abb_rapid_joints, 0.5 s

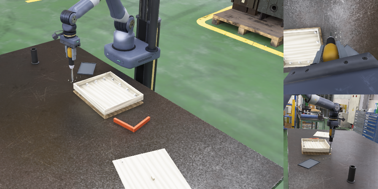R joints -16 41 61 0 77 7, 579 152 190, 0 -1 -100, 16 -99 1, 36. Torso joints 430. Base. Camera 1514 1648 1062, -60 -59 -54, -73 68 5
MoveAbsJ [-16.3,41.5,61.3,-0.1,77.3,7.5], vmax, fine, tool0;
g_MoveTo 35.9;
Set_torso [430.0];
Set_base [0.0,0.0,0.0];

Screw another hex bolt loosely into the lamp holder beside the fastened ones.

MoveAbsJ [-22.5,35.2,63.6,-0.1,81.3,13.6], vmax, fine, tool0;
g_MoveTo 0.0;
